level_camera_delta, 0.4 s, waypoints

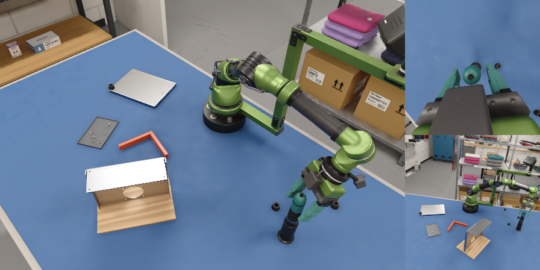R 251 745 463, -44 89 -12, -24 1 97, 62. Camera 913, 0 72 69, 100 -1 0

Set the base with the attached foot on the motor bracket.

R465463488498497495503
